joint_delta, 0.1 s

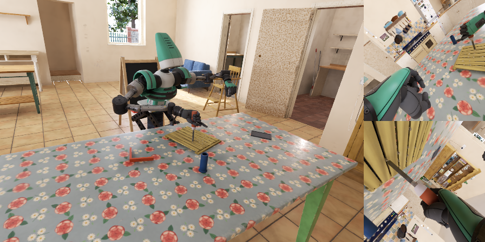R joints 56 66 -56 123 -2 -35 -21, 625 -213 933, 94 -34 -8, 32 93 -18, 0, tips 33 78 95, 29 110 121, 5 34 71, -9 30 68, -21 29 66. L joints 82 76 -52 113 91 -56 1, 551 240 1008, 22 -14 -97, -79 55 -26, 3, tips 18 -34 107, 18 -60 108, 6 -43 74, -10 -40 66, -21 -39 59. Torso joints 170. Base. Camera 1310 -1151 1424, -61 69 -38, 73 68 6

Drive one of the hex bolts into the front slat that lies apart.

R492497500496492504505500t499504497i499500500m499510482r498512479l498513482 L500501500501500500500499t500500500i500501500m500500500r500500500l500500500 B500500500
